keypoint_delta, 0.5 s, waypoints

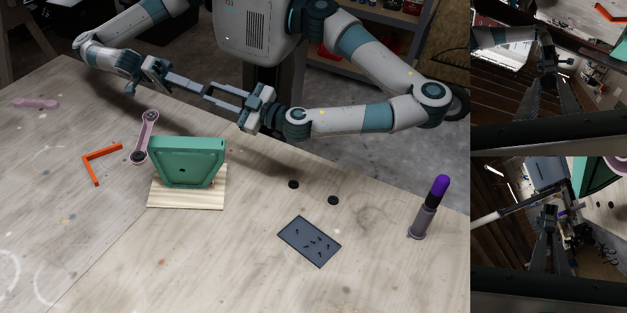R -94 700 979, 85 0 -53, 26 87 43, 8. L -61 697 964, -85 0 52, -45 50 -74, 31. Base. Camera 976, 0 70 72, 100 0 0

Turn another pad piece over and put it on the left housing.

R506498501499496498501504502 L500500500514485524486516478
